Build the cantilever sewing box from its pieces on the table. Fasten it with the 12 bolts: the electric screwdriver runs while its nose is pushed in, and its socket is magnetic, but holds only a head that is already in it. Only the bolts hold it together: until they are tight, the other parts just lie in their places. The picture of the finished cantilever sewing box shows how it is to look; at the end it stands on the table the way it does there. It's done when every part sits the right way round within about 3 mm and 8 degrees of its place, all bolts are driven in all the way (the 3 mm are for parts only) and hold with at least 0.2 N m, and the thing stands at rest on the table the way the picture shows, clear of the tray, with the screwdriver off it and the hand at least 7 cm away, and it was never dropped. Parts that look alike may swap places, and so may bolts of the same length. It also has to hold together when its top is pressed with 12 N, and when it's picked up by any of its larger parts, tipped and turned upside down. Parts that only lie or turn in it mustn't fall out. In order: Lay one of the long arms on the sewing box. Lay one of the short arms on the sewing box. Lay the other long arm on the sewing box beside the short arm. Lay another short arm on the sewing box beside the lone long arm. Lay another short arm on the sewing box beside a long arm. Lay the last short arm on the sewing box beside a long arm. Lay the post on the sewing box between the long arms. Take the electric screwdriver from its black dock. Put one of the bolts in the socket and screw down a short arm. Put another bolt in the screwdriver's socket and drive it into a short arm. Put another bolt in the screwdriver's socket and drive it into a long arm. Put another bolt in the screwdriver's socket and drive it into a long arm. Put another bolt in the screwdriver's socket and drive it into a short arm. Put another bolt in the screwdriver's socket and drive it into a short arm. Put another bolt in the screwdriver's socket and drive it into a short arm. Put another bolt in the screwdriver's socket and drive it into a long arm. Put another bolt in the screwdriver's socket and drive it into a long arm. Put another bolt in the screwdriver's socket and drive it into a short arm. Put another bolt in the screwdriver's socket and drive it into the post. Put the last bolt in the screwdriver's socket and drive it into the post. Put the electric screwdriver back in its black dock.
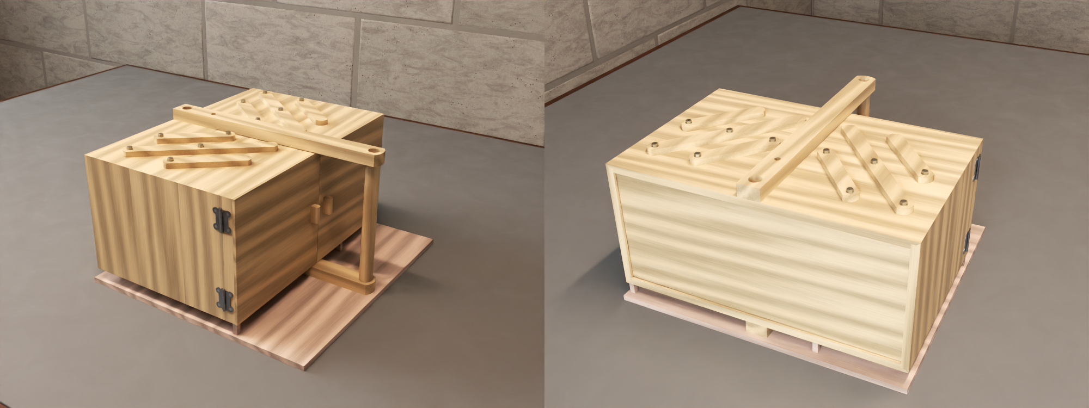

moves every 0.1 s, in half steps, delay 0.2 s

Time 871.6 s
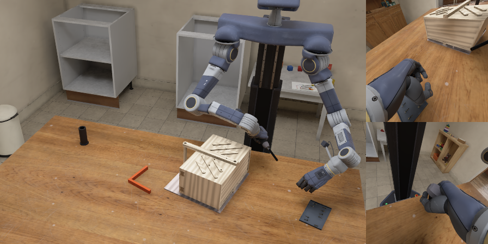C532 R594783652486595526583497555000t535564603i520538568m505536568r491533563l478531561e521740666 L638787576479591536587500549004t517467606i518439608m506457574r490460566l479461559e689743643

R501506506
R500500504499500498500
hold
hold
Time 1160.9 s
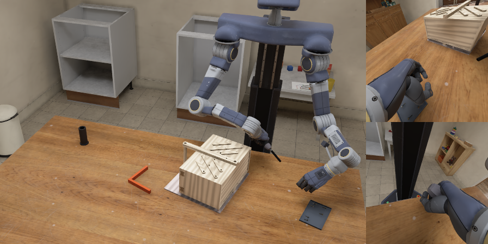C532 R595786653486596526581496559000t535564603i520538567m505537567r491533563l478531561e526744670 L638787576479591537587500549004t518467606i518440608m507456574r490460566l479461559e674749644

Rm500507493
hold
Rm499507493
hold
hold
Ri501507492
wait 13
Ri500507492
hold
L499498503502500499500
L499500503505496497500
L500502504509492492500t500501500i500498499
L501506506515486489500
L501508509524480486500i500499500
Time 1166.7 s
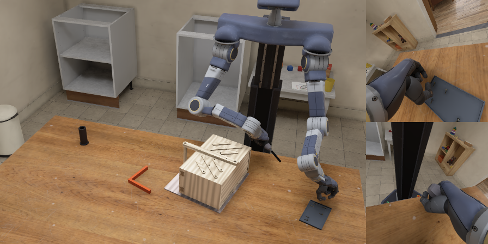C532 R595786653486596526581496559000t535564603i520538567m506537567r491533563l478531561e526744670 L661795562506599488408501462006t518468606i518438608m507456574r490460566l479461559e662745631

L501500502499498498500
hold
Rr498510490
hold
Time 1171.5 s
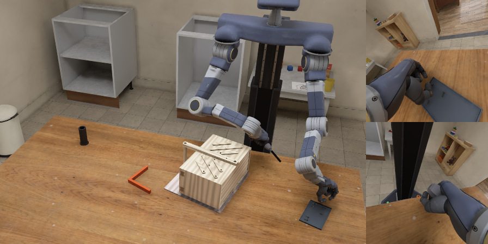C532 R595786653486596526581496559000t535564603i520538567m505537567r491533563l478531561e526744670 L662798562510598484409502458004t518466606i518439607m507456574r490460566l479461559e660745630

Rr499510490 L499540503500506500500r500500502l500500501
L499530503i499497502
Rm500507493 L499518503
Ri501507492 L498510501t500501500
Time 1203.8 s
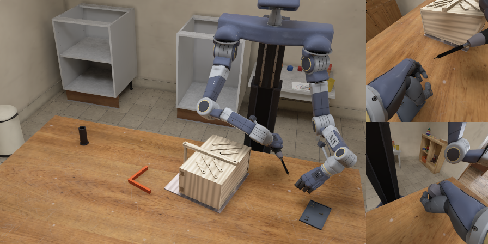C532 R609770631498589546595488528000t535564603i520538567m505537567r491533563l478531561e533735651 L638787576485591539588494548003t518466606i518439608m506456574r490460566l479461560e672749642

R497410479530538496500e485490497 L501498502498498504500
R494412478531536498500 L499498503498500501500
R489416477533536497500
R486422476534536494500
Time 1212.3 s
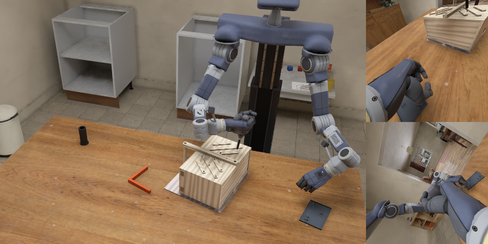C532 R580714606573478565568512427000t535564603i521538567m505537567r491533563l478531561e522741668 L638787576480591537587500549003t518466606i518439608m506456574r490460566l479461560e673749643

Ri500507492r498510490
R499502503
R499502503
R501502502
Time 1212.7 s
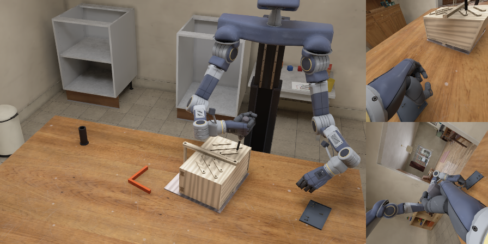C532 R581716606573478565568512428000t535564603i520538567m505537567r491533563l478531560e523741668 L638787576480591537587500549003t518466606i518439608m506456574r490460566l479461560e673749643

R503502501
Rr499510490
R499498503497500499500
R499498510493500500500l500510486
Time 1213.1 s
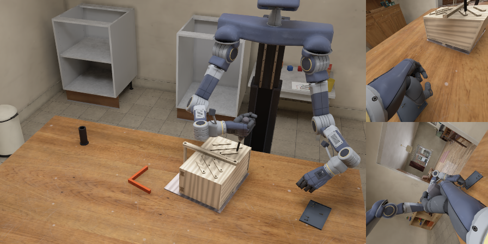C532 R581716605573479565568512428000t535564603i520538567m505537567r490533563l478531560e523741668 L638787576480591537587500549003t518466606i518439608m506456574r490460566l479461560e673749643

R499498519487500498500
R497500527483498498500
R496500533480498498500
R494502534479498496500
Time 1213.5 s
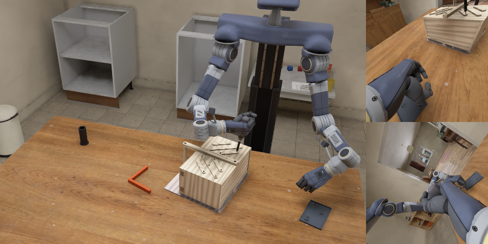C532 R581716608573482566568508427000t535564603i520538567m505537567r491533563l478531560e523742670 L638787576480591537587500549003t518466606i518439608m506456574r490460566l479461560e673749643

R491502533481498495500
R494498534480498498500
R495496531480500498500
R495498528485498497500e499504514
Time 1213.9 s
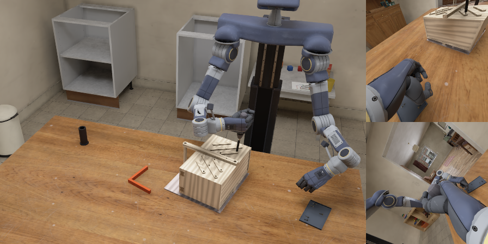C532 R579717615572489569569496427000t535564603i520538567m505537567r491533563l478531560e525745675 L638787576480591537587500549003t518466606i518439608m506456574r490459566l479461560e673749643

R496498521488498500500
R497498511
hold
hold
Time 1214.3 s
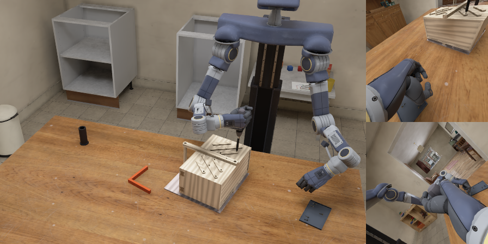C532 R578717620572495570569489428000t535564603i520538567m505537567r491533563l478531560e525746677 L638787576480591537587500549003t518466606i518439608m506456574r490460566l479461560e673749643

R499498503498500501500m500507493
hold
hold
hold
hold
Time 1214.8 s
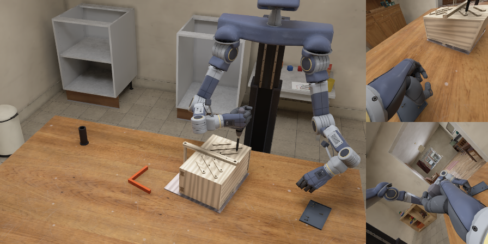C532 R578718620571495570569488429000t535564603i520538567m505537567r491533563l478531560e525746677 L638787576480591537587500549003t518466606i518439608m506456574r490460566l479461560e673749643

hold
hold
hold
Ri501506492
Rr499510491
hold
hold
hold
hold
hold
hold
hold
Rr499510490
hold
hold
hold
Ri500507492
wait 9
Rl499510487
hold
hold
hold
R499500503i501507492
R500502504
R500502504
R502502503
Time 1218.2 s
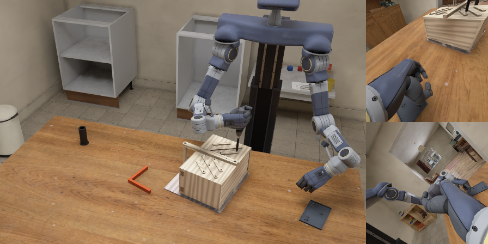C532 R578718620571495570569488429000t535564603i520538567m506537567r491533563l478531561e526747678 L638787576480591537587500549003t518466606i518439608m506456574r490459566l479461560e673749643

R502504503
R502504503
R502504503
R502508503
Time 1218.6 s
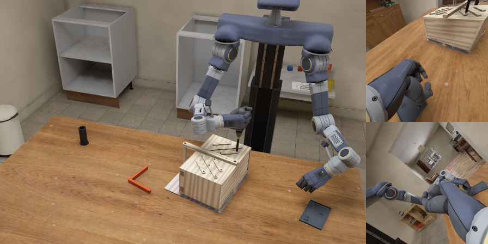C532 R578719620571495570569488429000t535564603i520538567m506537567r491533563l478531561e526747678 L638787576480591537587500549003t518466606i518439608m506456574r490460566l479461560e673749643

R502510503
R502508503
R502508503
Rl500510486
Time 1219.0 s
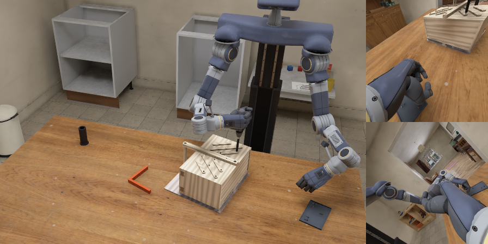C532 R579720621572497570569488429000t535564603i520538567m506537567r491533563l478531561e526747678 L638787576480591537587500549003t518466606i518439608m506456574r490460566l479461560e673749643

hold
R498506501
hold
R500506500
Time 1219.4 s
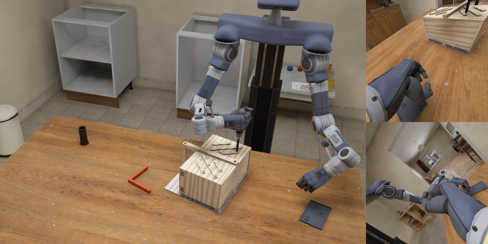C532 R579720621572497570569488429000t535564603i520538567m506537567r491533563l478531561e526747678 L638787576480591537587500549003t518466606i518439608m506456574r490460566l479461560e673749643

hold
R501506502
hold
hold
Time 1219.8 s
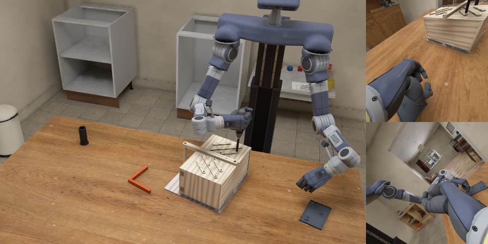C532 R579720621572497570569488429000t535564603i520538567m506537567r491533563l478531561e526747678 L638787576480591537587500549003t518466606i518439608m506456574r490460566l479461560e673749643

R501506502
R501508502
hold
R498508501
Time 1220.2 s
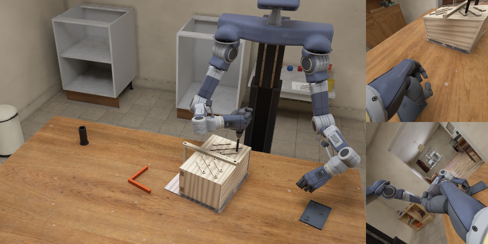C532 R579720621572497570569488429000t535564603i520538567m506537567r491533563l478531561e526747678 L638787576480591537587500549003t518466606i518439608m506456574r490460566l479461560e673749643

hold
hold
R500508500l499510486
hold
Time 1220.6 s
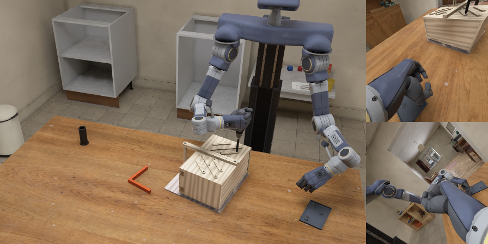C532 R579721621572498570569488429000t535564603i520538567m506537567r491533563l478531561e526747678 L638787576480591537587500549003t518466606i518439608m506456574r490460566l479461560e673749643

Rr498510491
R500508500
hold
R500508500
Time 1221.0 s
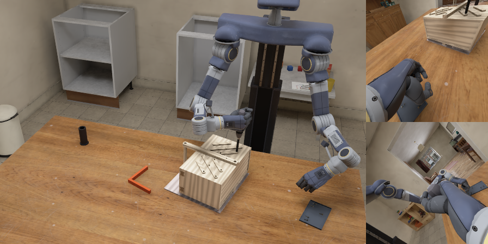C532 R579721621572498570569488429000t535564603i520538567m506537567r491533563l478531561e526747678 L638787576480591537587500549003t518466606i518439608m506456574r490460566l479461560e673749643

R500510500
hold
hold
hold
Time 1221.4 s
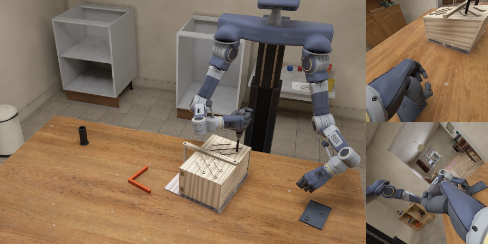C532 R579721621572498570569488429000t535564603i520538567m506537567r490533563l478531561e526747678 L638787576480591537587500549003t518466606i518439608m506456574r490460566l479461560e673749643

Rr499510490
R498508501m499507493
hold
hold
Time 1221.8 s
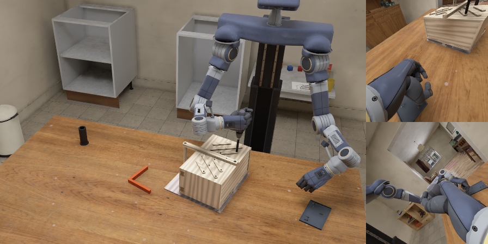C532 R579721621572498570569488429000t535564603i520538567m506537567r491533563l478531561e526747678 L638787576480591537587500549003t518466606i518439608m506456574r490460566l479461560e673749643

hold
hold
hold
hold
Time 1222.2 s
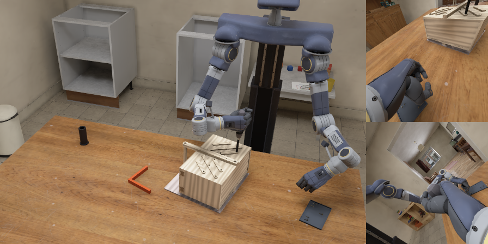C532 R579721621572498570569488429000t535564603i520538567m505537567r491533563l478531561e526747678 L638787576480591537587500549003t518466606i518439608m506456574r490460566l479461560e673749643

hold
hold
hold
Rl499511487
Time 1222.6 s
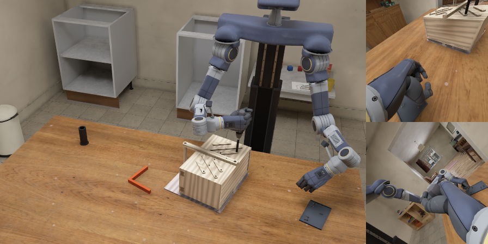C532 R579721621571498570569488429000t535564603i520538567m505537567r491533563l478531560e526747678 L638787576480591537587500549003t518466606i518439608m506456574r490460566l479461560e673749643

hold
hold
Rm500507493
hold
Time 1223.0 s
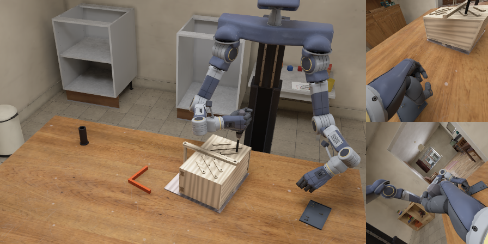C532 R579721621571498570569488429000t535564603i520538567m505537567r491533563l478531561e526747678 L638787576480591537587500549003t518466606i518439608m506456574r490460566l479461560e673749643

hold
hold
hold
hold
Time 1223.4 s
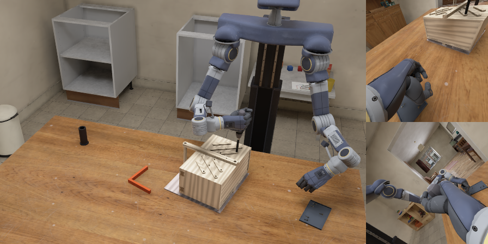C532 R579721621571498570569488429000t535564603i520538567m505537567r491533563l478531561e526747678 L638787576480591537587500549003t518466606i518439608m506456574r490460566l479461560e673749643

Rr499510491
hold
hold
hold
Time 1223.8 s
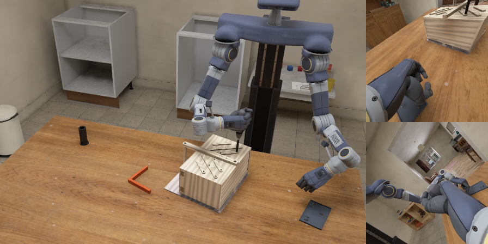C532 R579721621572498570569488429000t535564603i520538567m505537567r491533563l478531561e526747678 L638787576480591537587500549003t518466606i518439608m506456574r490460566l479461560e673749643

Rr498510491
hold
hold
hold
